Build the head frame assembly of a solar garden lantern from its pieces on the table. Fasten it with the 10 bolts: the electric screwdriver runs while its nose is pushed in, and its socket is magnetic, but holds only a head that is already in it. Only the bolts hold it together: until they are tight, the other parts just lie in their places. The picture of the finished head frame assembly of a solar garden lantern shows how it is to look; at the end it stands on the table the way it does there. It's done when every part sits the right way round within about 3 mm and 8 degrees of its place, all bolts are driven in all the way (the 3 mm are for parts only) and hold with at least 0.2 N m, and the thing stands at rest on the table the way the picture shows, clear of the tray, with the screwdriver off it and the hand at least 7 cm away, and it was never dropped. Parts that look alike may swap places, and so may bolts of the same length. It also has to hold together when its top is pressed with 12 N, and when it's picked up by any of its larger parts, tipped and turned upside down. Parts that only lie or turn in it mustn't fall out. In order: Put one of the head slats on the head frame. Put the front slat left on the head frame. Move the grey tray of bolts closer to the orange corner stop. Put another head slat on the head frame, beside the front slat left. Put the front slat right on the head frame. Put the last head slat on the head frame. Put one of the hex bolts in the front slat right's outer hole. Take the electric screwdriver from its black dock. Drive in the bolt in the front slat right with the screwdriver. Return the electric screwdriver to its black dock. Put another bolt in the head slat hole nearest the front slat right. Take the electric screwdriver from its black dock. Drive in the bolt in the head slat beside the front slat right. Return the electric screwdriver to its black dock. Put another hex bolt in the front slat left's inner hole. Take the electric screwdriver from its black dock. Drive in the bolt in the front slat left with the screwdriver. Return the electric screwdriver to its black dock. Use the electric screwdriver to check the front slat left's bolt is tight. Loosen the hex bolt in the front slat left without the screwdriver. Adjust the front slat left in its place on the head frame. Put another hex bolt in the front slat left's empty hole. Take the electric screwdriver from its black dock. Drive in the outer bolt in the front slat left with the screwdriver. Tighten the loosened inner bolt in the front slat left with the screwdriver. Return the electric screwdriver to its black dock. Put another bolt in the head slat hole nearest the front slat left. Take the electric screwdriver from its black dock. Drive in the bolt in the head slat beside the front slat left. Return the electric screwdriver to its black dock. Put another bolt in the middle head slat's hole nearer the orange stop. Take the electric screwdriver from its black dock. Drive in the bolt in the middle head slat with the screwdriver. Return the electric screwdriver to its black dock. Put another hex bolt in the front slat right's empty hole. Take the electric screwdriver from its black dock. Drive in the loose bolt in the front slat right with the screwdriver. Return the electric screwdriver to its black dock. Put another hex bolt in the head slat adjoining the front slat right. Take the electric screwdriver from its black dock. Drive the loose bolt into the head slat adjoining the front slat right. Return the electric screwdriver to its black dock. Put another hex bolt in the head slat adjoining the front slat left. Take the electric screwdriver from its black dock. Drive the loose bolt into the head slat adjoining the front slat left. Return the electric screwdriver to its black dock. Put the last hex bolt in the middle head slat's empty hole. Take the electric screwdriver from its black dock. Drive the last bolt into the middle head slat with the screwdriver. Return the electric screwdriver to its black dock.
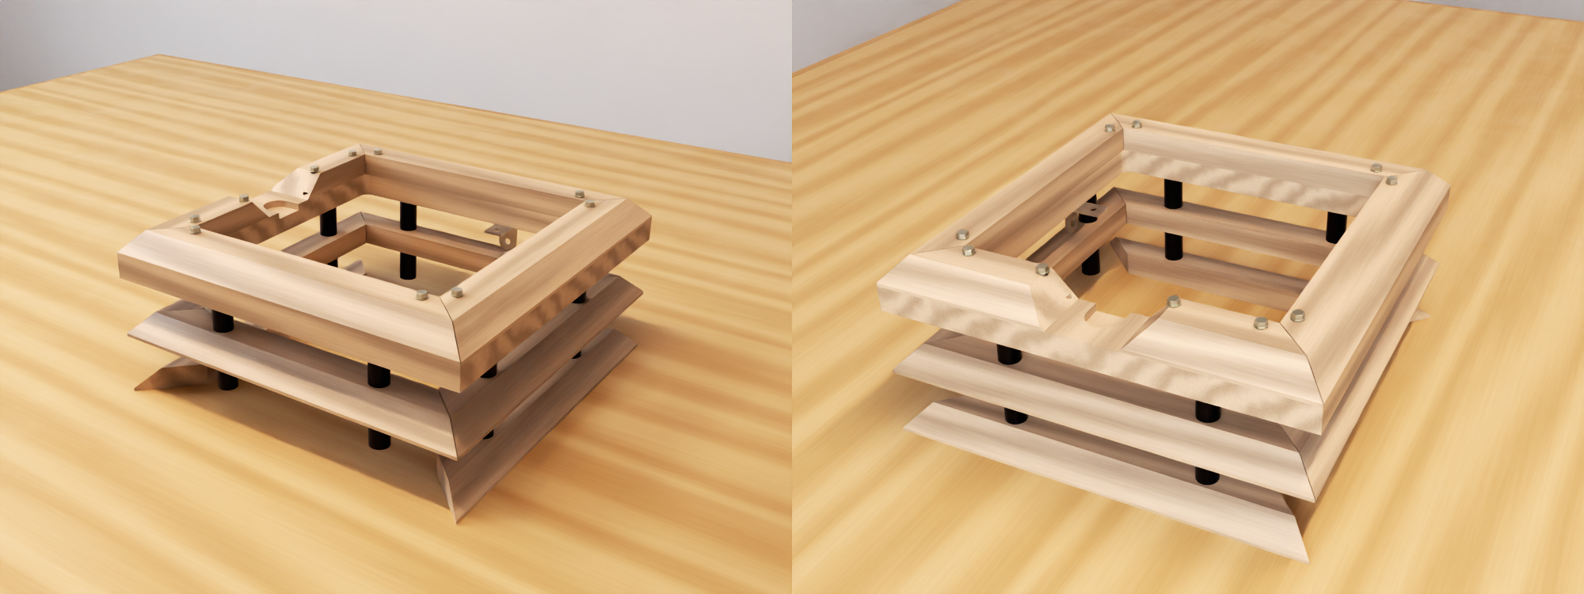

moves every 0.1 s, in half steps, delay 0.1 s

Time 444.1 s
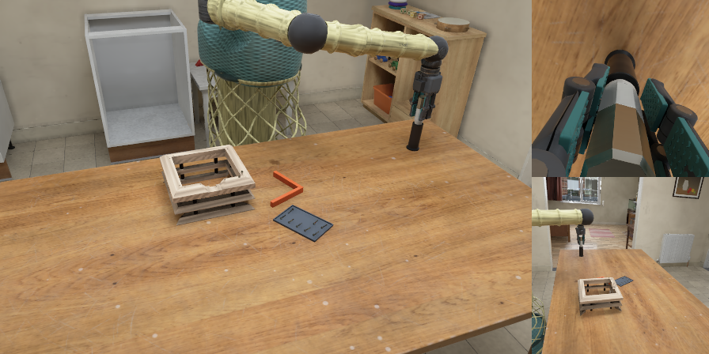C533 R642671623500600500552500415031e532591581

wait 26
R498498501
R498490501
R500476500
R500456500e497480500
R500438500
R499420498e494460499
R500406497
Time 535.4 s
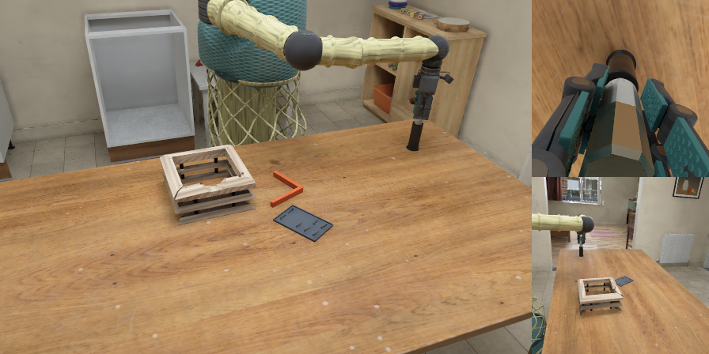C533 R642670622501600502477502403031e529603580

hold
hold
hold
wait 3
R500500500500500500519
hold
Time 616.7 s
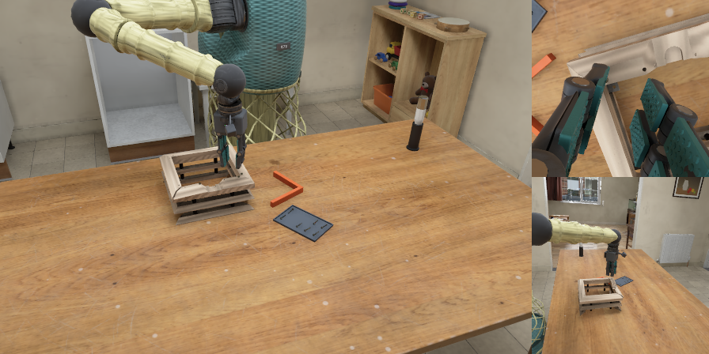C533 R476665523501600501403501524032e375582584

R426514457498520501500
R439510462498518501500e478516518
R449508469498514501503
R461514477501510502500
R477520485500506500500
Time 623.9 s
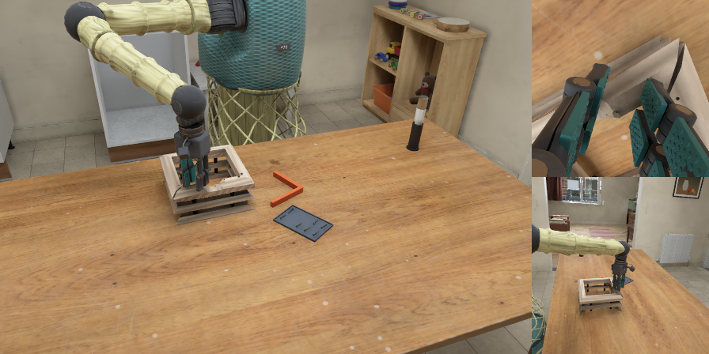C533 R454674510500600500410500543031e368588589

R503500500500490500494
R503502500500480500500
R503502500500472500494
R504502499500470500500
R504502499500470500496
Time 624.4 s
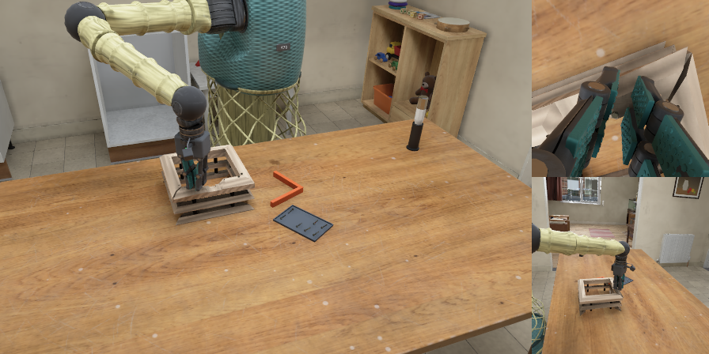C533 R454674510501600500404501528016e368587589

R506502501500474500500
R503504500500480500500e500508497
R503504500500488500500
R501508502
hold
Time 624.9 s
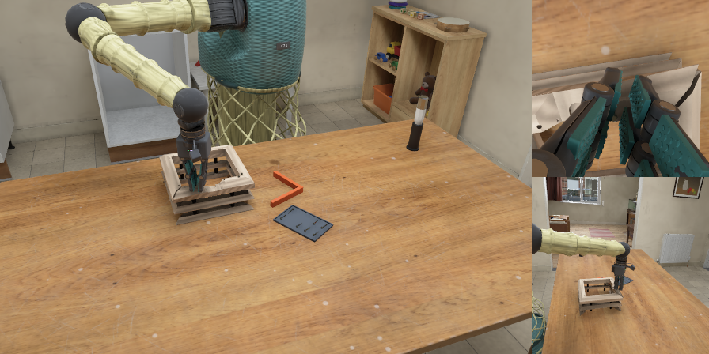C533 R455676509501600501400501510011e369588588

hold
hold
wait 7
R500500500498500501489
hold
R501498502
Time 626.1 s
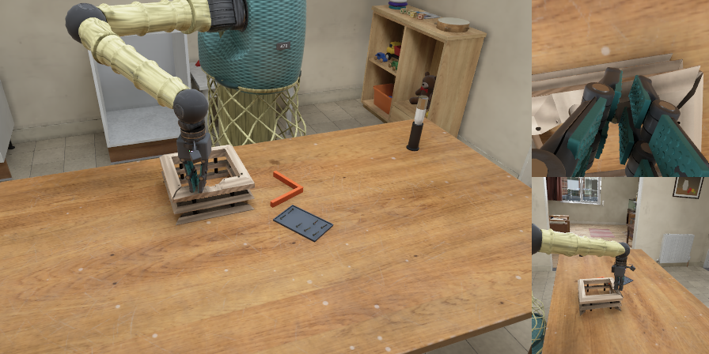C533 R455676509501600500400500510005e369588588

hold
hold
hold
hold
hold
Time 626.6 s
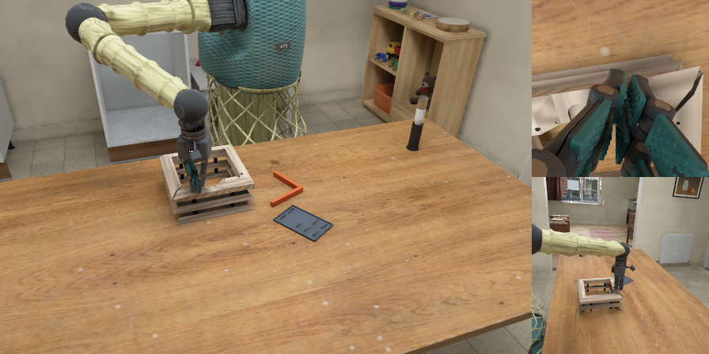C533 R455676509500600500400500510005e369588588

hold
hold
hold
hold
hold
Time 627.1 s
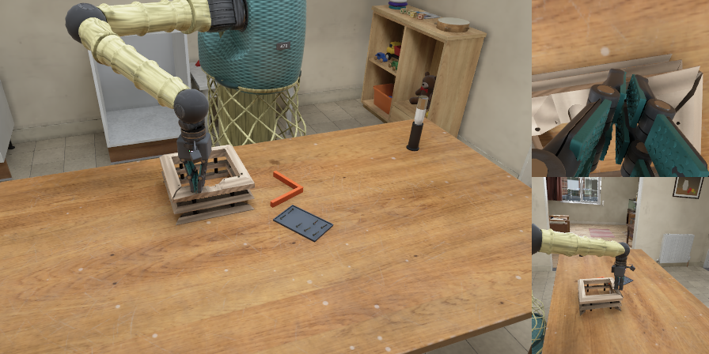C533 R455676509500600500400500510005e369588588

hold
hold
hold
hold
hold
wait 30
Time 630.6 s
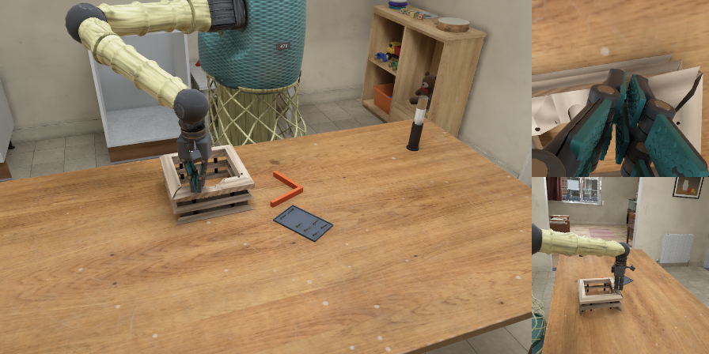C533 R455676509500600500400500510005e369588588

hold
hold
hold
hold
R501500502500496500500
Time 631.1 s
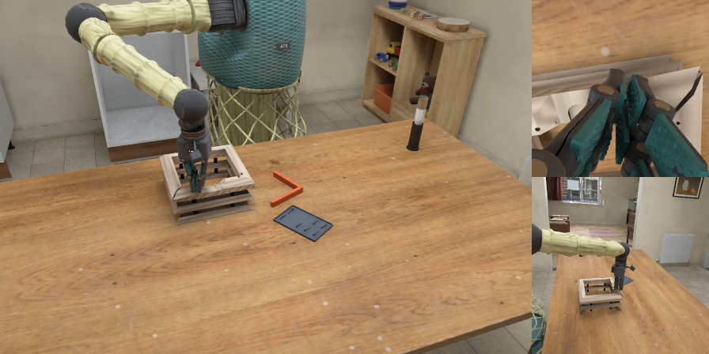C533 R455676509500600500400500510005e369588588

R503500500500492500500
R503502500500488500500
R504504502500486500500
R503504500500490500500
R501504502
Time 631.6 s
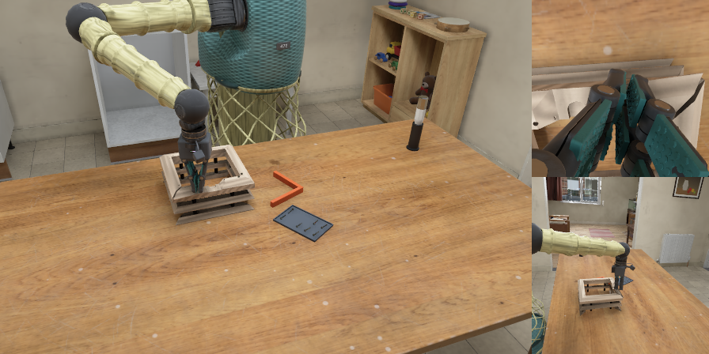C533 R456676509500600500400500500005e369588587

R501504502500498500500
hold
hold
hold
hold
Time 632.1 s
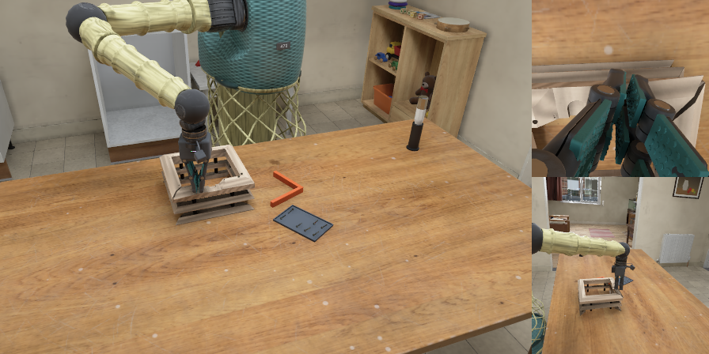C533 R456676509500600500400500499005e369588587

hold
R501504502500498500500
R503504500500490500500
R504504502500484500500
R504504502500482500500
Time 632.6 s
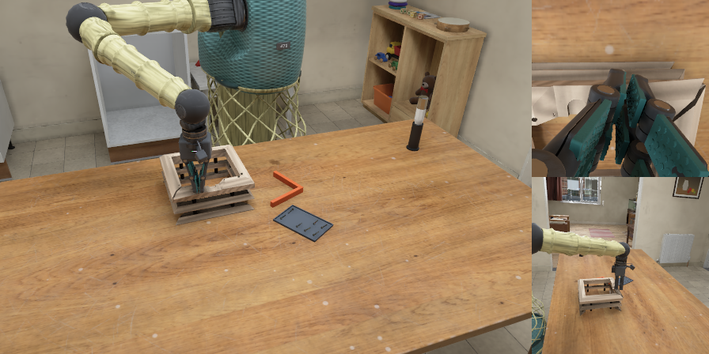C533 R456676509500600500400500494005e369588587

R504504502500486500500
R503504503500492500500
R501504502
hold
hold
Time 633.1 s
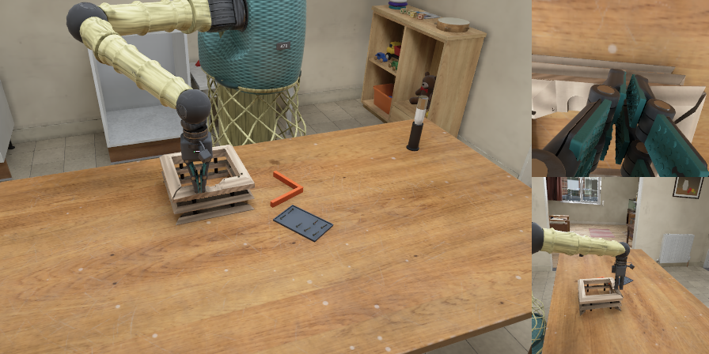C533 R456676509500600500401500485005e370588587

hold
hold
hold
R501504502500492500500
R504504502500486500500
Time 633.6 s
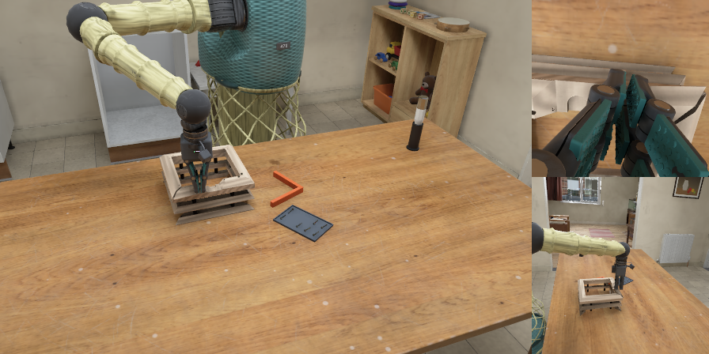C533 R456676509500600500401500485005e370588587

R504504502500482500500
R504504502499482498500
R503504500499486498500
R501504502
hold
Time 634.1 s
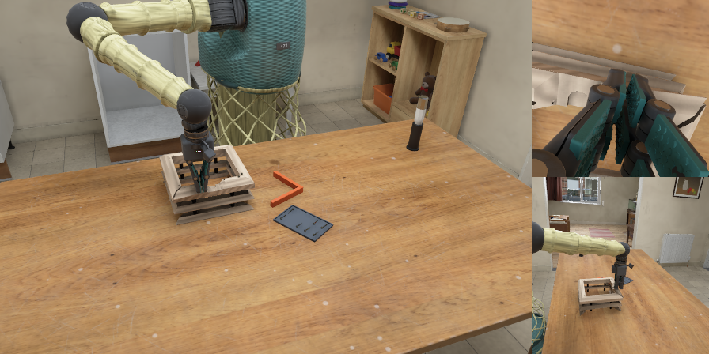C533 R457676510500600500404500472005e370587587

R501504502500500500500
hold
hold
hold
hold
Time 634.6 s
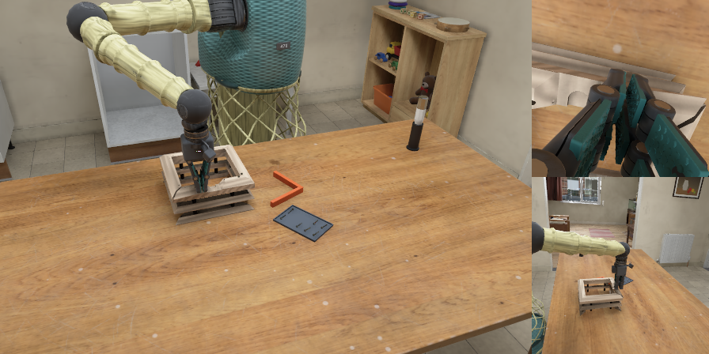C533 R457676510500600500404500472005e370587587

R501504502500496500500
R501504502500488500500
R504504502500484500500e498508501
R504504502500482500500
R503504503500484500500
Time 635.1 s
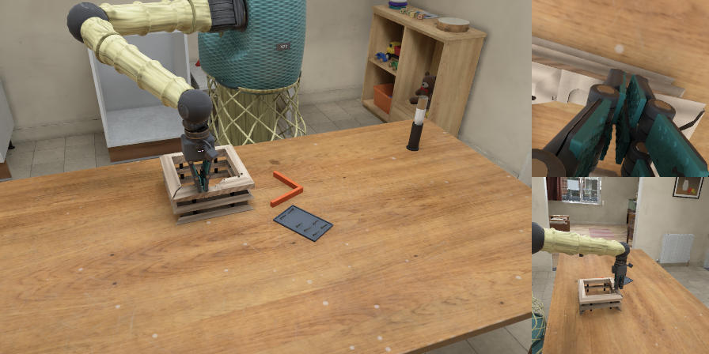C533 R457676510500600501407500464005e370588586

hold
R501504502
hold
hold
hold
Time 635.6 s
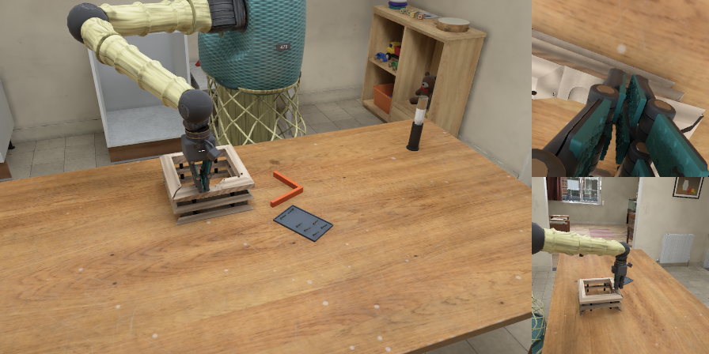C533 R458676510500600501409500459005e370588586

hold
hold
hold
hold
hold
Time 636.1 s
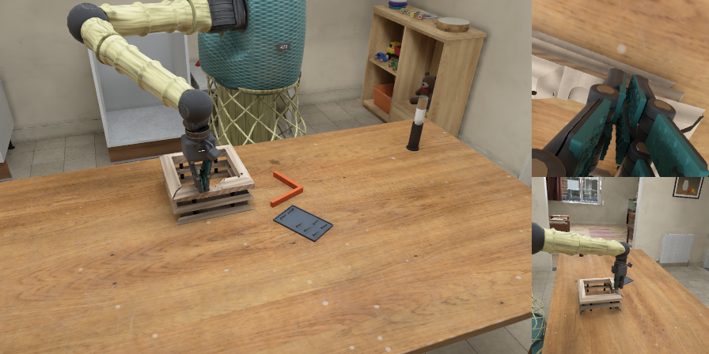C533 R458676510500600501409500459005e370588586

hold
hold
hold
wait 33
R498504501500508500500
R497504500500522500500
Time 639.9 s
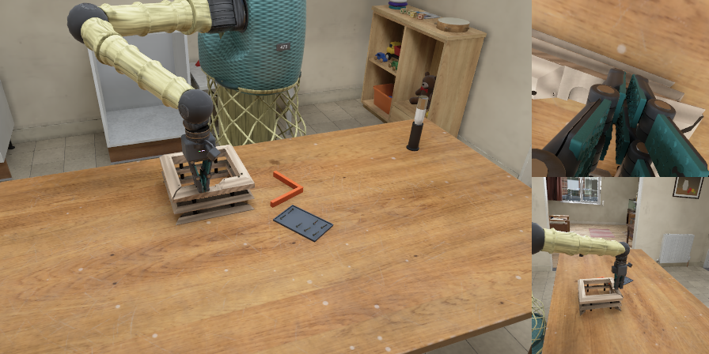C533 R458676510500600501409500460005e370588586

R494504499500532500500
R494504499500534500500
R494504499500534500500
R494504499498532501500
R496504501498532501500
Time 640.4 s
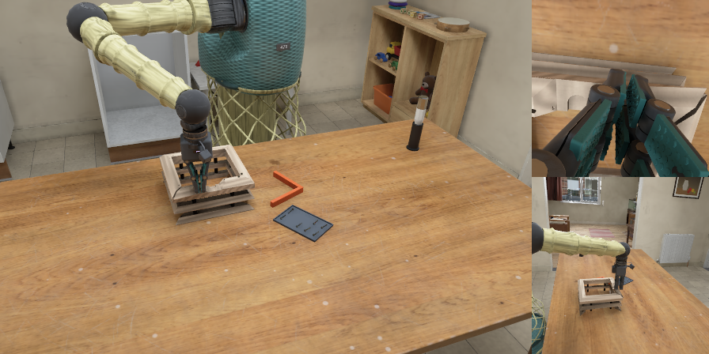C533 R456676509500600501401500486005e370588587

R494504499500534500500
R496504501499526498500e494508505
hold
hold
hold
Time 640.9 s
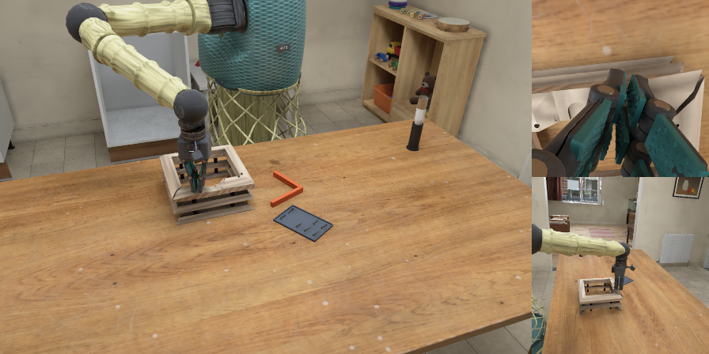C533 R455676509501600501400501505005e369588588

hold
hold
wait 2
R500506500
R500508500
R500512500
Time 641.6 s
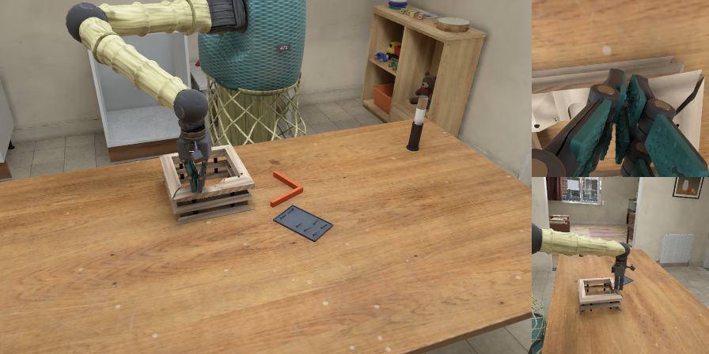C533 R455676509501600501400501505005e369588588

R498514501
R498518501
R498520501
R498522501
R498524501
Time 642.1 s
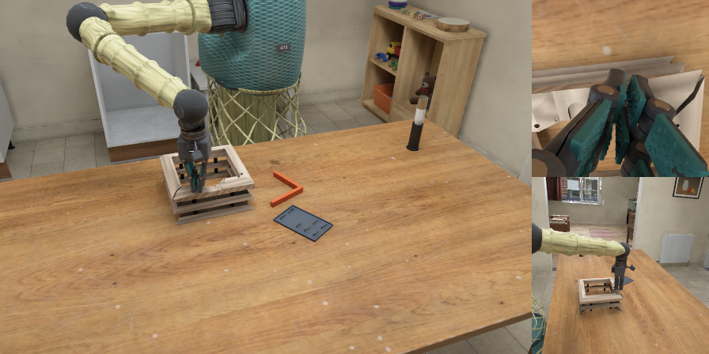C533 R455676509501600501400501505005e369588587

R498526501
hold
hold
hold
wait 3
R498526501498500501500
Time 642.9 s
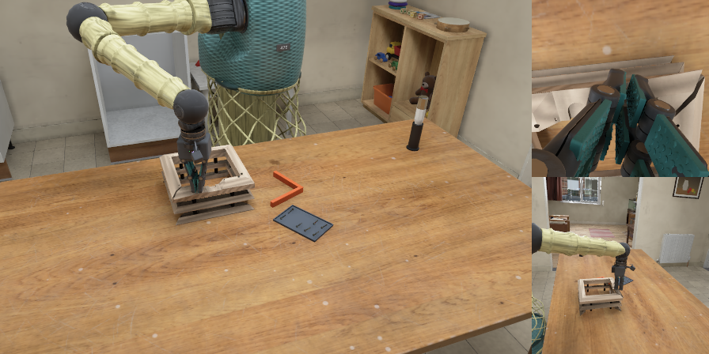C533 R455676509501600501400501505005e369588587

R501526502498486501500
R506526501498472501500
R506526501498464501500
R507524502499462498500
R507524502499462498500
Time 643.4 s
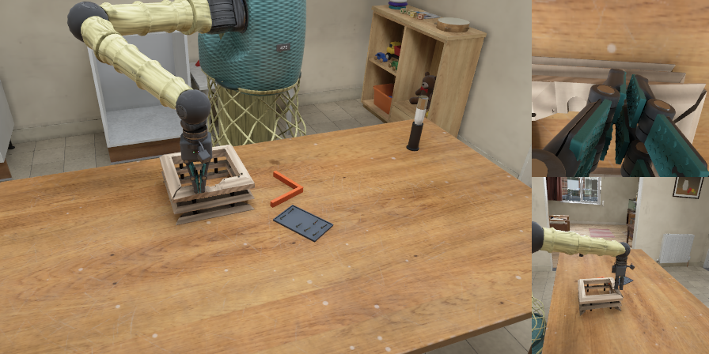C533 R456676509500600501401500485005e371587586

R505524503499462498500
R505526503499460498500e497512500
R505526503499462498500
R504526502499476498500
hold
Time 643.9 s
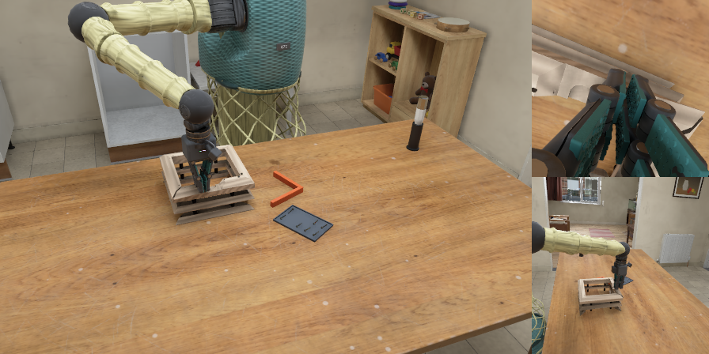C533 R458676510499600501411500454005e371588586

R500526500
hold
hold
hold
hold
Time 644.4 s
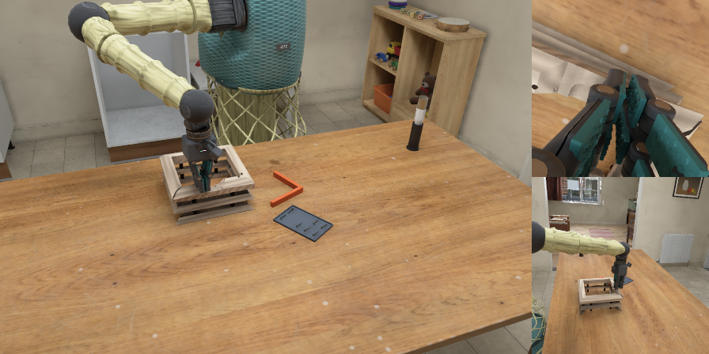C533 R458676510499600501412500452005e371587586

hold
hold
hold
hold
hold
hold
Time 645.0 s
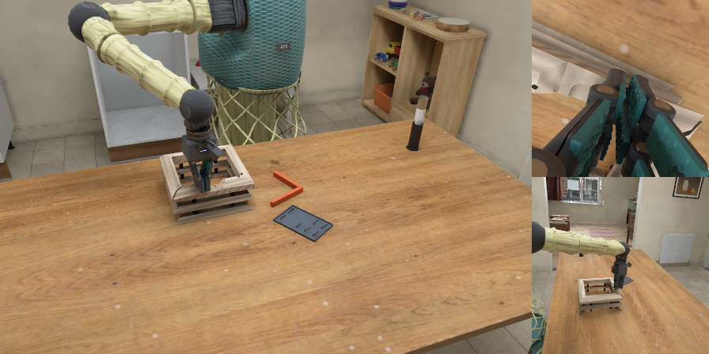C533 R458676510499600501412500452005e371587586

hold
hold
hold
hold
hold
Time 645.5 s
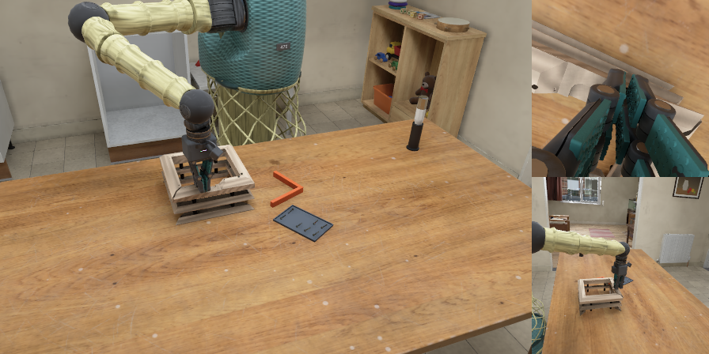C533 R458676510499600501412500452005e371587586

hold
hold
hold
hold
hold
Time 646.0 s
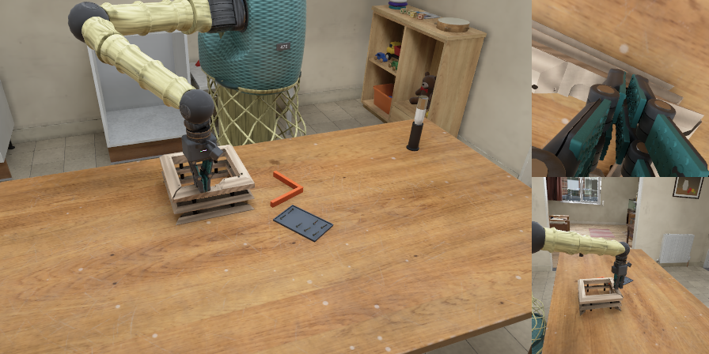C533 R458676510499600501412500452005e371587586

hold
hold
hold
hold
hold
hold
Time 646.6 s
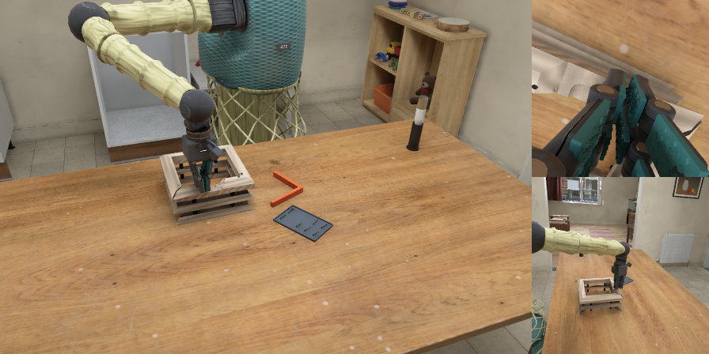C533 R458676510499600501412500452005e371587586

hold
hold
hold
hold
hold
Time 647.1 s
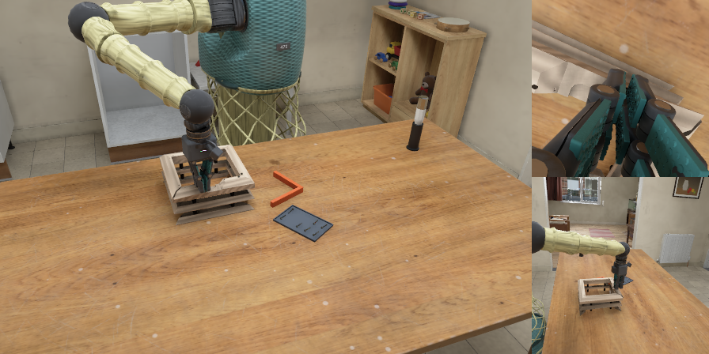C533 R458676510499600501412500452005e371587586

hold
hold
hold
hold
hold
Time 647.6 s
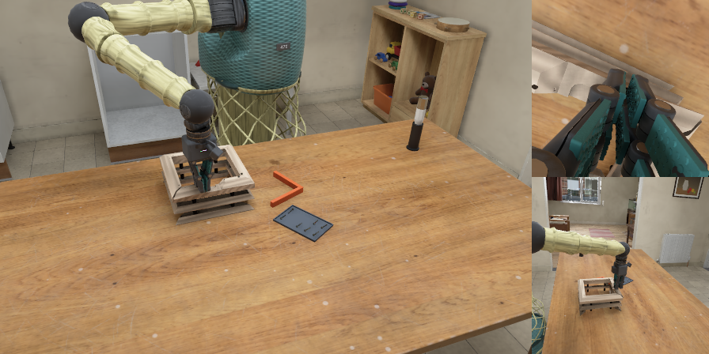C533 R458676510499600501412500452005e371587586

hold
hold
hold
hold
hold
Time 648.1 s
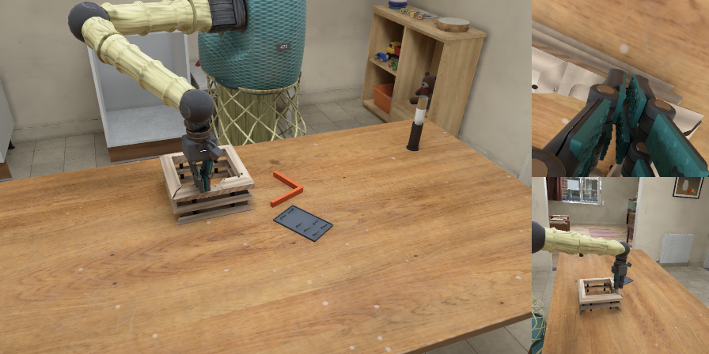C533 R458676510499600501412500452005e371587586

hold
hold
hold
R500524500
R500520500
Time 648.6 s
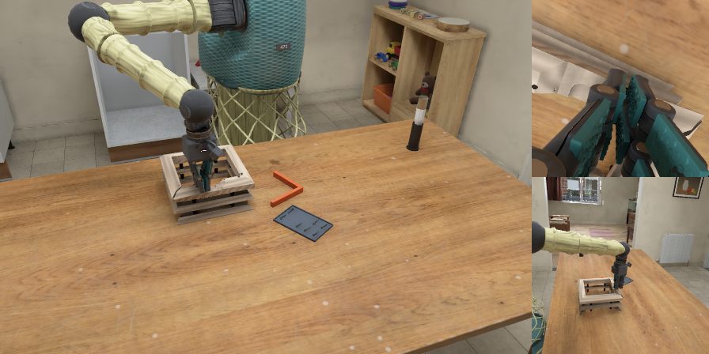C533 R458676510499600501412500452005e371587586

R500516500
R500512500
R500508500
R500506500
R500504500
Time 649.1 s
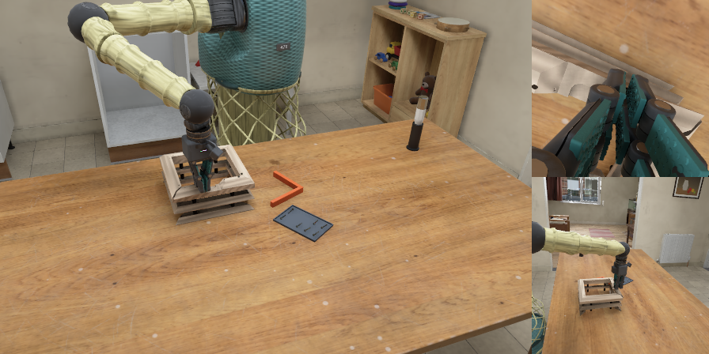C533 R458676510499600501412500452005e371587586

R500502500
R500500500499504498500
R497500500496516498500
R496498498496528498500
R494498499496534498500
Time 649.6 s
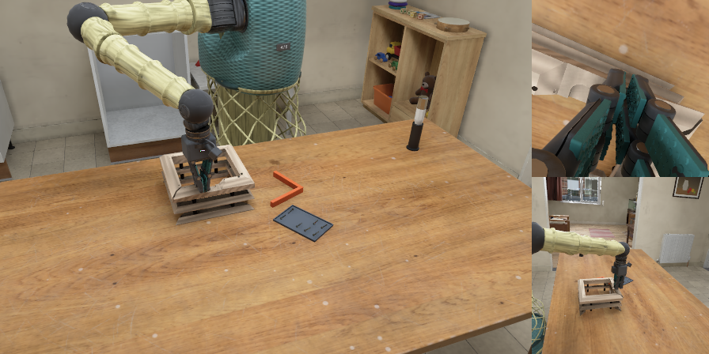C533 R458676510500600500410500456005e370587587

R494498499494534499500
R494498499494532499500e489508509
R494498499494530499500
R496498501494528499500
R497498500496522501500
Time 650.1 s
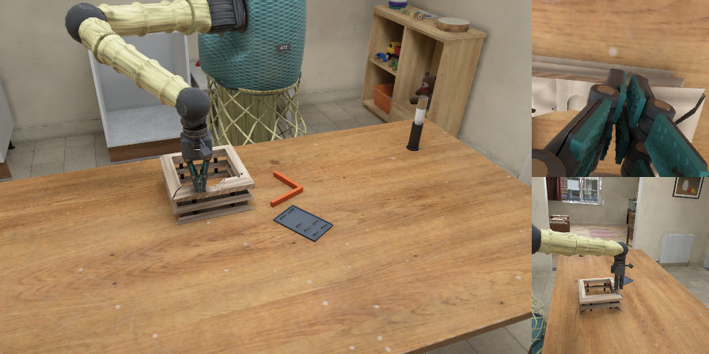C533 R456676510501600496401500485005e368589589

R498500501497512500500
R500500500
hold
hold
hold
